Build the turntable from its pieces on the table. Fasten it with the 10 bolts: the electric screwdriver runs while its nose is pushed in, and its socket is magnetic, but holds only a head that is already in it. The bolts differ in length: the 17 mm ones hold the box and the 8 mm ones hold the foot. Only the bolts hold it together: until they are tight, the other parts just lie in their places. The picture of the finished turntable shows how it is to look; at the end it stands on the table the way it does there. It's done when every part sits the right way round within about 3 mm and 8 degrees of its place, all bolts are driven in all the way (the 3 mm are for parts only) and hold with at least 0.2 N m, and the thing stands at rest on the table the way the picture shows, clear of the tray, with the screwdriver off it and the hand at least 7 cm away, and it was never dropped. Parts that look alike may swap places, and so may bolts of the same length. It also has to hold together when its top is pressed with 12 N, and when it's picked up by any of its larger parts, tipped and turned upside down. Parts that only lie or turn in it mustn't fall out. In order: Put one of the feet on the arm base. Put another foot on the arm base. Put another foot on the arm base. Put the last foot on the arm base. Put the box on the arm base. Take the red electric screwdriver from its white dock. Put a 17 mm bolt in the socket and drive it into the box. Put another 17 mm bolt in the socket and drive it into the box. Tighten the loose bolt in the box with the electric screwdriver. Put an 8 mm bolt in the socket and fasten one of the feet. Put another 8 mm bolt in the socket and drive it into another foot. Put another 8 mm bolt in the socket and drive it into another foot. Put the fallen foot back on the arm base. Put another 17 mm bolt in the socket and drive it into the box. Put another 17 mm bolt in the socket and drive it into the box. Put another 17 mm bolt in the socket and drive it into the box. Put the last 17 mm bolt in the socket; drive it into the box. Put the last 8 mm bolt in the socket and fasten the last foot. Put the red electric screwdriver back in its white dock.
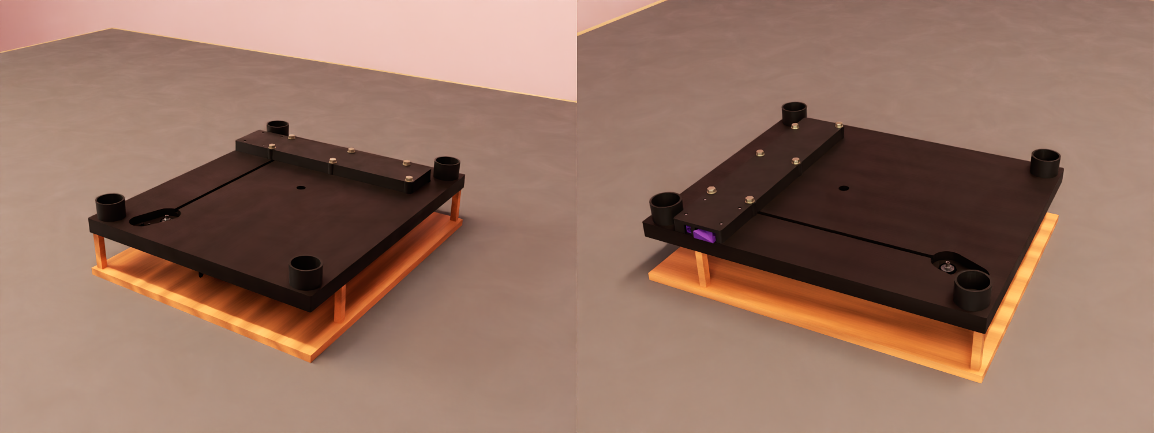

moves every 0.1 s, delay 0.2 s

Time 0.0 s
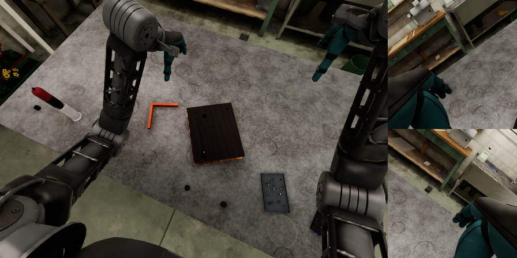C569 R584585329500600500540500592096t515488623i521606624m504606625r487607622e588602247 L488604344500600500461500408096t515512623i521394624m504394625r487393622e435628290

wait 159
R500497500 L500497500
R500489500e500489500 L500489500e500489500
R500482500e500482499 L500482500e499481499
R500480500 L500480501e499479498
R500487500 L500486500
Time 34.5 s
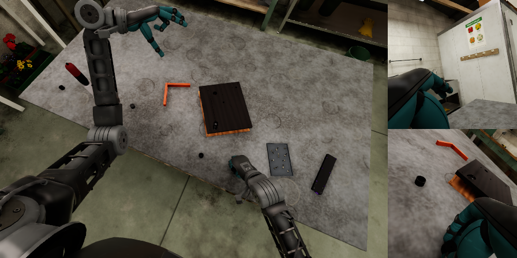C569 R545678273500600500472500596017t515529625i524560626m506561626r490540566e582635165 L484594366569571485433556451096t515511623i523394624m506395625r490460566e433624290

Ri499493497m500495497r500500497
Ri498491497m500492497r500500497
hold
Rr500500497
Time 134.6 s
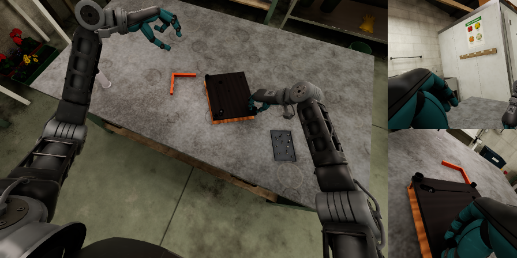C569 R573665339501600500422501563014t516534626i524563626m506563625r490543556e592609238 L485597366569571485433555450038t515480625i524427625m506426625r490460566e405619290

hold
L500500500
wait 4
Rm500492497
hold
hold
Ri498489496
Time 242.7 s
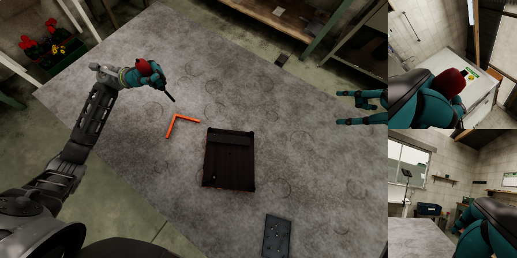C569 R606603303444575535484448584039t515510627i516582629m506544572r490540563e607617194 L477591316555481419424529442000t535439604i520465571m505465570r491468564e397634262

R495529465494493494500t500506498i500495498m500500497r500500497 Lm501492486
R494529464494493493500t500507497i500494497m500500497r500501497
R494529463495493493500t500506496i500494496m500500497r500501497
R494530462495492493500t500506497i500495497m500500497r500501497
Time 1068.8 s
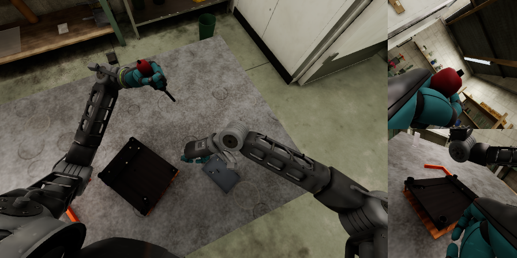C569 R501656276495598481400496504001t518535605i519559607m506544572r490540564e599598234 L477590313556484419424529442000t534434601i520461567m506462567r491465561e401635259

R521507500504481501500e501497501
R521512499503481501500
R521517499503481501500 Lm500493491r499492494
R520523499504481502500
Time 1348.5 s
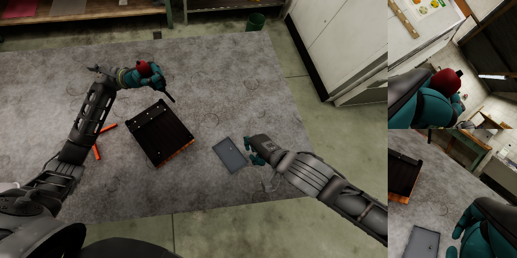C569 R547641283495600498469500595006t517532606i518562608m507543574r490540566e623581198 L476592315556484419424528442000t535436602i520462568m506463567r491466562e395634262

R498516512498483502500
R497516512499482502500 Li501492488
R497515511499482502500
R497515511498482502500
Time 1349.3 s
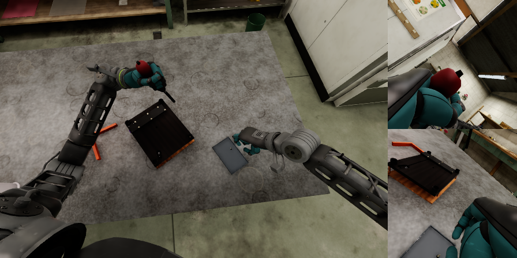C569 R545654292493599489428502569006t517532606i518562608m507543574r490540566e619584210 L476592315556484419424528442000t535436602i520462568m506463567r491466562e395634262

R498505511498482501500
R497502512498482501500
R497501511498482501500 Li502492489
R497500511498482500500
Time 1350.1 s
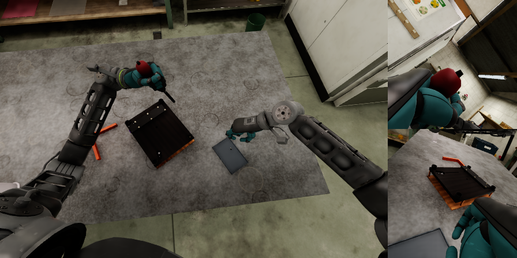C569 R543659301498598479403503523006t517532606i518562608m507543574r490540566e607590230 L476592315556484419424528442000t535436602i520462568m506463567r491466561e395634262

R497539509498486499500
R498533507499489499500 Li501492489
R500522504499493499500
Lm499492491
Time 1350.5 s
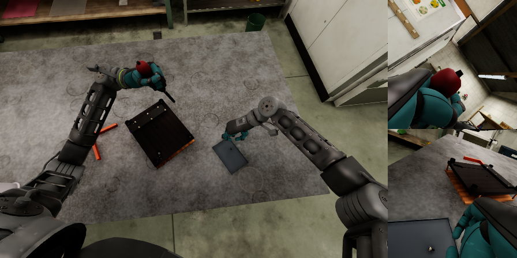C569 R542674305503597476400504500006t517532606i518562608m507543574r490540566e595597240 L476592315556484419424528442000t535436603i520462568m506463567r491466561e395634262

hold
R500500500
hold
Lm500493490
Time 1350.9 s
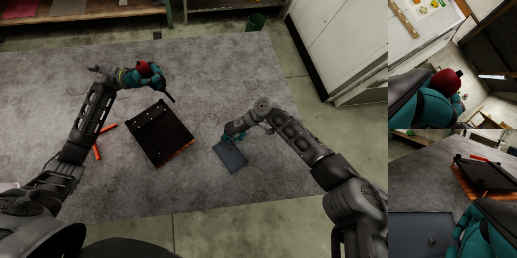C569 R542678305505597475400504496006t517532606i518562608m507543574r490540566e590599243 L476592315556484419424528442000t535436603i520462568m505463568r491466561e395634262

hold
hold
hold
Li501491489m501493490
hold
hold
hold
hold
hold
hold
hold
hold
hold
Lm500493490
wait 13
R500502498
R500505493
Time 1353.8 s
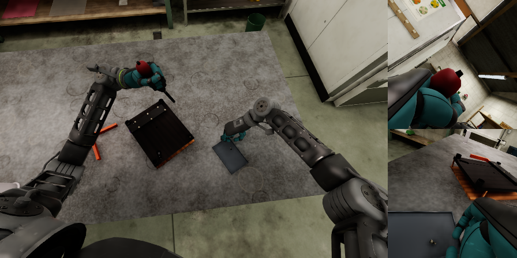C569 R542678305505597475400504496006t517532606i518562608m507543574r490540566e590599243 L476592315556484419424528442000t535436603i520462568m506463568r491466561e395634262

R500508488500499500500
R499511484
R499512485501499501500
R500510491 Lm499493490
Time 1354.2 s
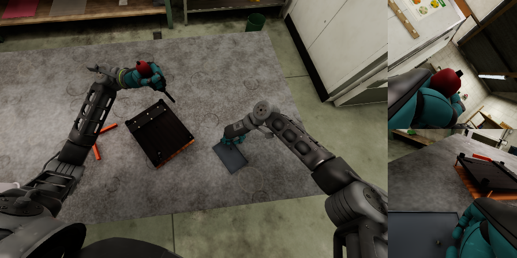C569 R542680301505597476400504495006t517532606i518562608m507543574r490540566e591600241 L476592315556484419424528442000t535436603i520462568m506463568r491466561e395634262

R500508497
R500506500
R500504500
Lm500493490
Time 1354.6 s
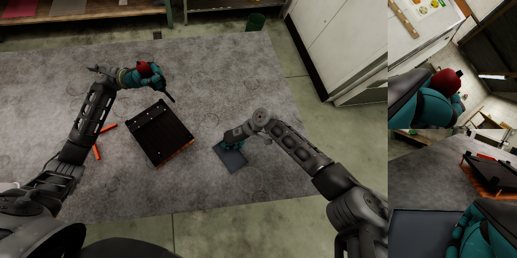C569 R542685298505597476400503494006t517532606i518562608m507543574r490540566e593603238 L476592315556484419424528442000t535436603i520462568m505463568r491466561e395634262

hold
hold
Rt500500501
Lm501493490
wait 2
Rt500501500i500499500
R500502499t500503499i500497499m500500499r500500498
Rm500500497r500500497
R501501499r500500497
Ri500499500m500500497r500500497 Li501492488
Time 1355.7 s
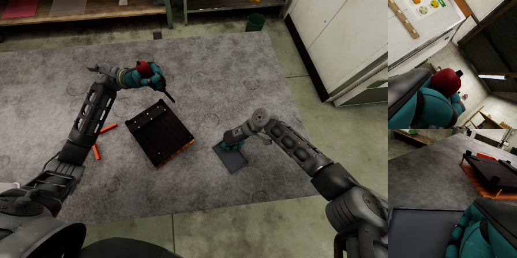C569 R542685298505597477400503494003t518534606i518560607m507543573r490540565e593603238 L476592315556484419424528442000t535436603i520462568m506463568r491466561e395634262

Rm500500497r500500497
Rt500501500i500499500r500501498
Rm500501498r500501498
Rt500501500i500499500
Rt500501500i500499500
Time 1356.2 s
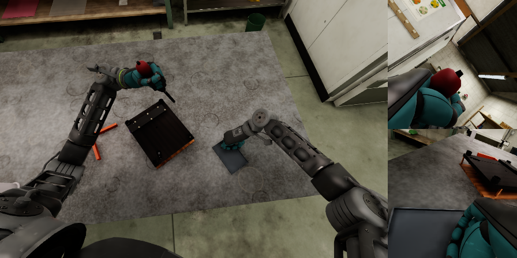C569 R542685298505597477400503494000t518536605i519558606m507544568r490541560e593603238 L476592315556484419424528442000t535436603i520462568m506463568r491466561e395634262

Lm500493490
Rt500501500i500499500
hold
hold
Rt500501500i500499500
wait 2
Ri500499500
Li501492489
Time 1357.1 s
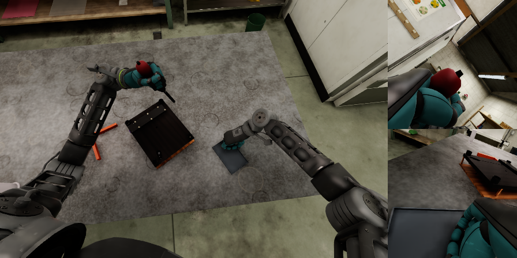C569 R542685298505597476400503494000t518538605i519556606m507544567r490541560e593603238 L476592315556484419424528442000t535436603i520462568m506463568r491466561e395634262

Rt500501499
R500501500i500499500
R500501500499499500500t500501500
hold
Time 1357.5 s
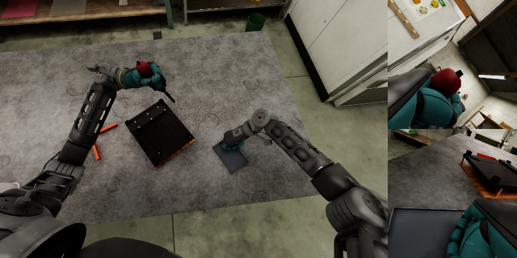C569 R542685298505597476400503494000t518539605i519555606m507544567r490541560e593603238 L476592315556484419424528442000t535436603i520462568m506463568r491466561e395634262

R500501500500500499500t500501500m500500499
hold
Ri500499501
hold
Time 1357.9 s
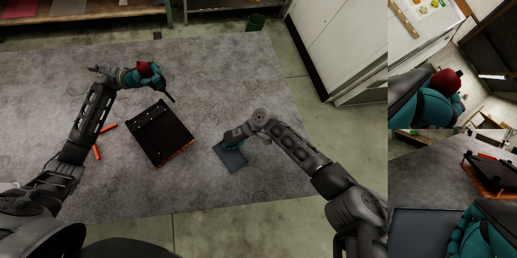C569 R542685298505597476400504494000t518539605i519555606m507544567r490541560e593603239 L476592315556484419424528442000t535436603i520462568m506463568r491466561e395634262

hold
Rt500501500
R501501500 Lr500491494
Ri500499500
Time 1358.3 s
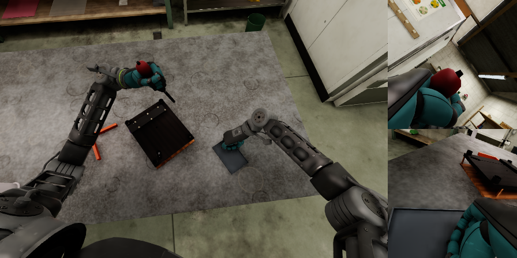C569 R542685298505597476400504494000t518540605i519554606m507544566r490541560e593603239 L476592315556484419424528442000t535436603i520462568m506463568r491466561e395634262

Rt500502500r500501499
hold
hold
Lr499491493
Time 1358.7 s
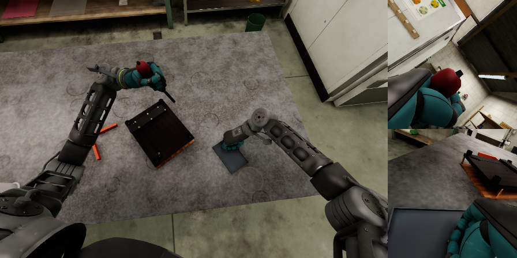C569 R542685298505597476400504494000t518540605i519554606m507544566r490542559e593603239 L476592315556484419424528442000t535436603i520462568m506463568r491466562e395634262

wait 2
Lm499493490
Li502492489
Rt500502499i500498500
hold
Rm500500499 Lr499492493
Lm500493490
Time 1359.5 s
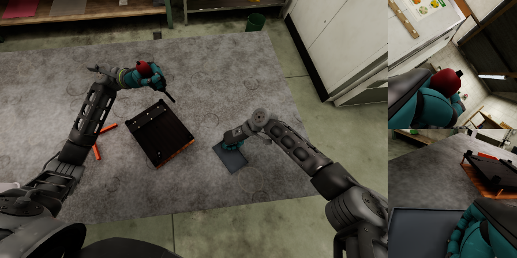C569 R542685298505597476400504494000t518540606i519554607m507544566r490542559e593603239 L476592315556484419424528442000t535436603i520462568m505463568r491466562e395634262

Rr500500499
hold
hold
Li501491489m501492490
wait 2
Rt500503499
Rt500504498i501497499m500501499r500500499
R500501499m500501498
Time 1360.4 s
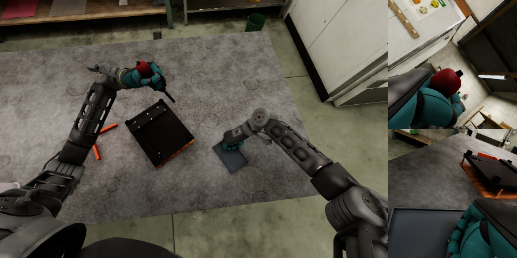C569 R542685298505597476400504494000t518540606i519554607m507544565r490542558e593603239 L476592315556484419424528442000t535436603i520462568m506463568r490466562e395634262

R500500499r500501498
R500499499i500496498
R499497500m500500499
R499494500
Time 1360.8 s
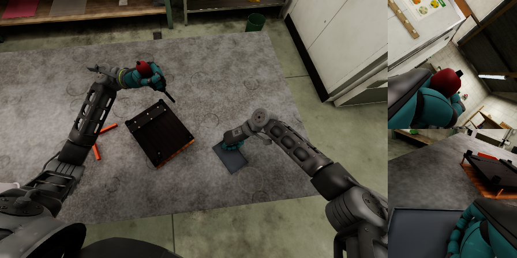C569 R542685298506597476400504494000t518540606i520554607m507545564r490543557e593603238 L476592315556484419424528442000t535436603i520462568m506463568r490466562e395634262

R500493500t501504498
R501492500
R500494500 Lm500493490
hold
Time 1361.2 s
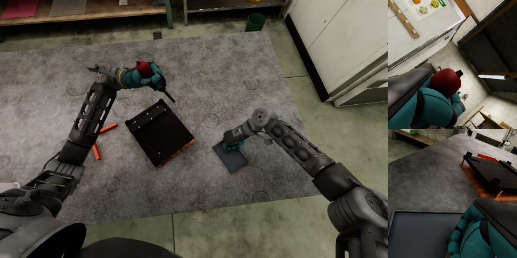C569 R542683297506597476400504494000t518540606i519554607m507545563r490543556e594602238 L476592315556484419424528442000t535436603i520462568m506463568r490466562e395634262

hold
hold
hold
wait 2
Li501492489
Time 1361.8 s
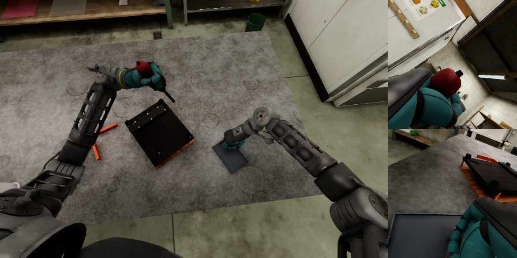C569 R542681297506597476400504494000t518540606i519553607m507545563r490543556e594601238 L476592315556484419424528442000t535436603i520462568m506463568r491466562e395634262

hold
hold
hold
Lr500491493
hold
hold
hold
Lm499493491
hold
hold
hold
hold
Lm500493490
hold
hold
Lm501493490
Lr499492493
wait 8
R500500502500503500500
R501499505500507500500t500503499i501497499 Lm500493490
R502499508500512500500i500498499m500500501r500499501
R503499511500516500500t500502499m500499502r500499502
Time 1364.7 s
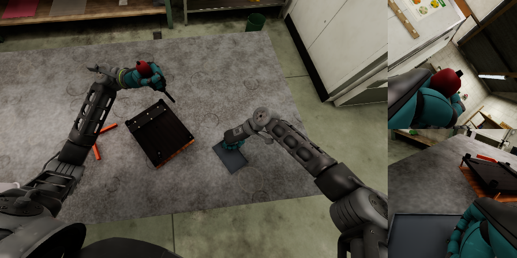C569 R542681298505597476400504496000t518540606i519553607m507545563r490543556e595602238 L476592315556484419424528442000t535436603i520462568m506463568r491466561e395634262

R504499512500518500500m500499503
R503498512500519501500r500500502e508498494
R503498512501519500500
R504498512501519500500i500499500m500500501r500499502
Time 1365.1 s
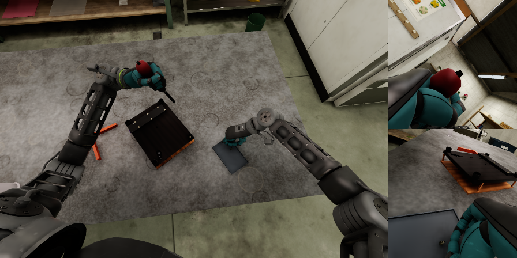C569 R543681302500597475402504517000t518541606i519553607m507544565r490542557e597602236 L476592315556484419424528442000t535436603i520462568m506463568r491466561e395634262

R499500497500494501500m500500501
hold
Rm499500501
R500500500
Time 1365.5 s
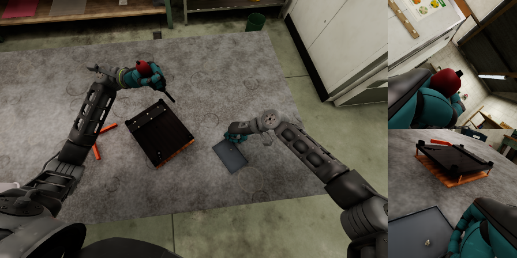C569 R543680304496597476405504532000t518541606i519553607m507544566r490541560e598601234 L476592315556484419424528442000t535436603i520462568m506463568r491466561e395634262

Rm500500501 Lr499491494
hold
hold
hold
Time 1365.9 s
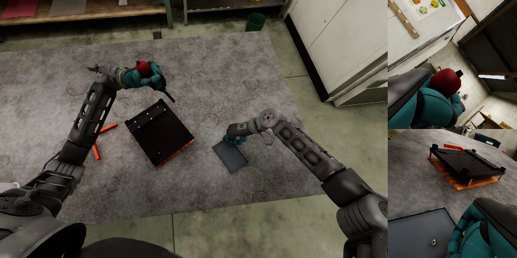C569 R543681303497597476404503526000t518541606i519553607m506544567r490541560e598602234 L476592315556484419424528442000t535436603i520462568m506463568r491466561e395634262

hold
hold
Lr499492493
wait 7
Li501492488
Lr500491493
hold
Lm499493490
hold
hold
hold
Lm500493490
hold
hold
R500500501r500500501
R502496507t500499500i500500499m500500502r500500502 Lm501493490r499492493
R504491514t500497500i500503500m500500504r500499504
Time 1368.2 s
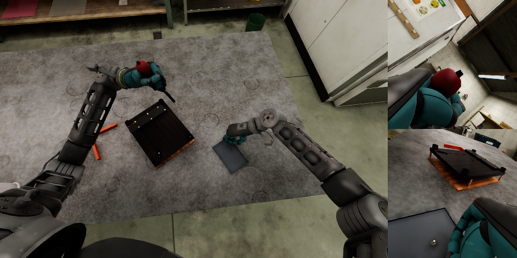C569 R543681303497597475403503526000t518541606i519553607m507544568r490541560e598602234 L476592315556484419424528442000t535436603i520462568m505463568r491466562e395634262

R505487518t500492501i499508500m500500505r500499505
R505487517t500492501i499507501m499500505
R503492510m499500502
Rt500498500m500500501
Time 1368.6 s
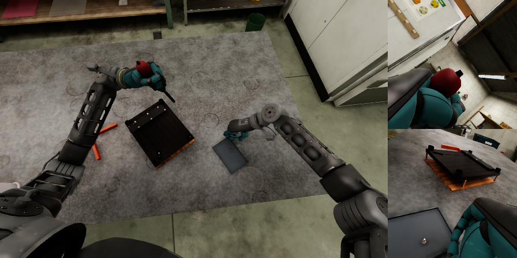C569 R544677308497597476403503526000t518538606i519557607m507544571r490540564e596601237 L476592315556484419424528442000t535436603i520462568m506463568r490466561e395634262

hold
hold
hold
hold
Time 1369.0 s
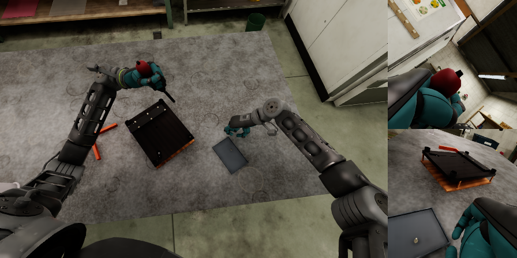C569 R545675311497597475403503526005t518532606i518561608m506543574r490540566e595600239 L476592315556484419424528442000t535436603i520462568m506463568r490466561e395634262

Li501491489
hold
hold
hold
Lm500493490
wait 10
Lr500491493
hold
Li502492489
hold
hold
hold
hold
hold
hold
Li501492489
Lr499491493
hold
hold
hold
hold
hold
hold
hold
Lm499493490
hold
Li501492489
R501500500500503499500
R501499498502506499500e511495492
R502499495504510498500 Lm500493490
R502500493506515497500
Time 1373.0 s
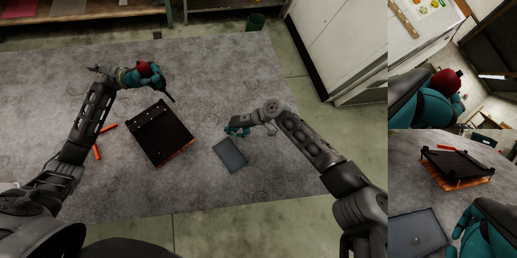C569 R545675311497597476404504529005t518532606i518561608m507543574r490540566e595600238 L476592315556484419424528442000t535436603i520462568m505463568r491466561e395634262

R501500492506517497500
R501500491506517497500 Lm501493490r499491494
R501499492506517497500
R501499492506517496500
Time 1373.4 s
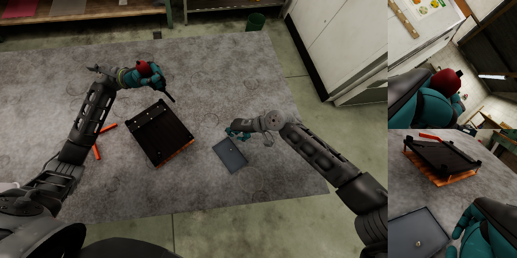C569 R546675308497599485413505549005t518532606i518561608m507543574r490540566e603597231 L476592315556484419424528442000t535436603i520462568m505463568r491466561e395634262

R501499492506517495500
R500500492506518495500
R500500491505518495500
R500499491504517495500 Lr499492493
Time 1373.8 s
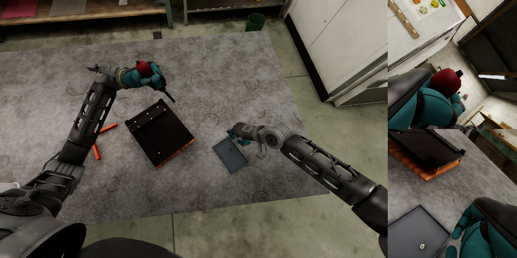C569 R546675305501600494429505570005t518532606i518561608m507543574r490540566e610593223 L476592315556484419424528442000t535436603i520462568m506463568r490466562e395634262

R500499492504517494500
R500499493504518494500
R500499494504518494500
R500499494503517493500
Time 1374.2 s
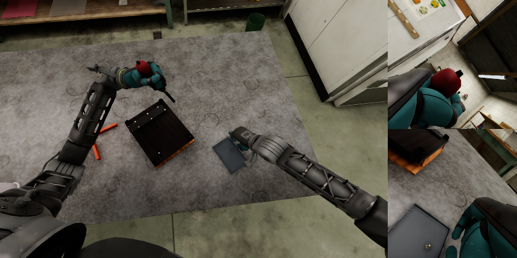C569 R546675301508600500449505586005t518532606i518561608m507543574r490540566e613594218 L476592315556484419424528442000t535436603i520462568m506463568r490466562e395634262

R499499494503517493500e494511501
R499500494502518493500
R500500494502516493500
R500500495501512494500
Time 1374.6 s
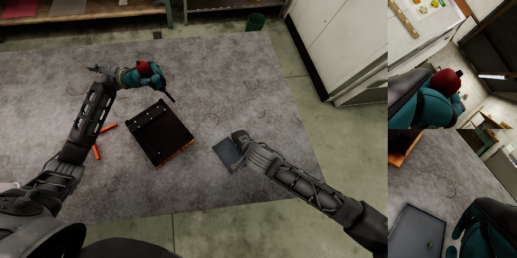C569 R547674298518598501474504596005t518532606i518561608m507543574r490540566e611600216 L476591315556484419424528442000t535436603i520462568m506463568r490466562e395634262

R500500496501508497500
Lm500493490
R500500500500501499500
hold
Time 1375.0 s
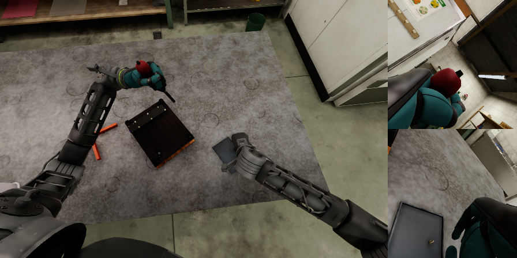C569 R547674296524597499490503599005t518532606i518561608m507543574r490540566e608604217 L476592315556484419424528442000t535436603i520462568m506463568r490466562e395634262

Li500492489
R500500500
hold
Lt500498499
Lt500498498
Li501492489
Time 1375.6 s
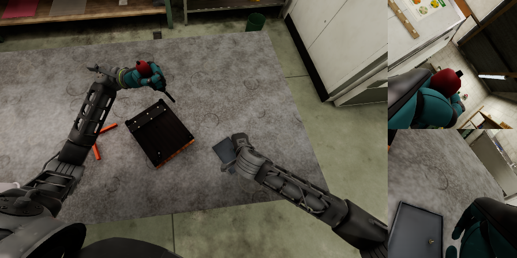C569 R547674296525597499490503599005t518532606i518561608m507543574r490540566e608604217 L476592315556484419424528442000t535436602i520462568m505463568r490466562e395634262

Lr500492493
Lt499498499
Li502492489
Lt499497499
Lt499498499
Lt500499499
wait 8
Li501492489
hold
hold
hold
hold
hold
hold
hold
Li500492489
hold
hold
hold
Lt499498499
hold
Li501492488
Lt499498499
Lr499491494
Lt499497499
hold
Li502492489m499492491
hold
Lt499498499r499492493
Lt500499499m500493490
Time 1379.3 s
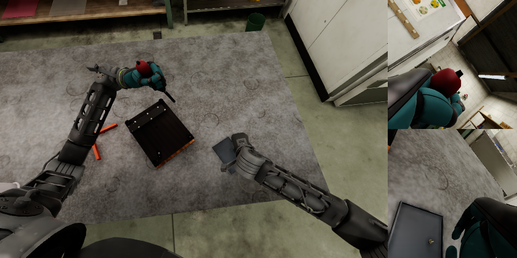C569 R547674296525597499490503599005t518532606i518561608m507543574r490540566e608604217 L476592315556484419424528442000t535436603i520462568m505463568r490466562e395634262

hold
hold
hold
hold
Lm501493490
hold
hold
hold
hold
Li501492488
hold
hold
hold
Lm500493490
Lr500491493
hold
hold
hold
hold
hold
hold
hold
Li500491489
hold
Lr499492493
hold
Lt499498499i501492489
hold
Lt499498498m500493490
hold
Lt499497498i502492489
hold
hold
Lt499499500
hold
Lt500499500
hold
hold
hold
hold
hold
hold
hold
hold
Li501492489
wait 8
Lr500491493
hold
hold
hold
hold
hold
hold
hold
Lr499491493
hold
hold
hold
hold
hold
R500500500500501501500t500501500
R500501500500505502500
